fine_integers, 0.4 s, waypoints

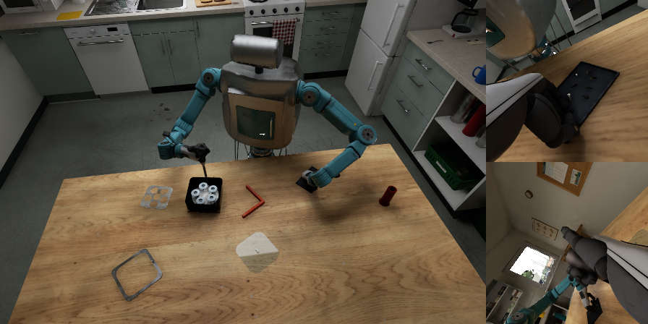R 455 -91 1095, -62 72 31, 73 68 -10, 0, tips 67 95 79, 21 31 70, 5 32 62. L 289 336 763, -9 18 -98, 69 72 7, 5, tips 18 -33 106, 18 -61 108, 7 -43 75. Base. Camera 1193 313 1902, -63 -23 -75, -32 95 -3
45509,-9148,109519,-5909,-11343,-6452,0,6669,9508,7899,2105,3069,7017,474,3190,6179,28856,33637,76316,-10951,-27781,-2021,478,1769,-3251,10611,1803,-6129,10801,658,-4330,7460,0,0,0

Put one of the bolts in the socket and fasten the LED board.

45489,-9143,109564,-5923,-11380,-6448,0,6479,9571,7966,2121,3166,6531,482,3461,5742,28778,33584,75827,-10951,-27786,-2019,497,1772,-3230,10622,1769,-6119,10825,656,-4332,7473,0,-1,0
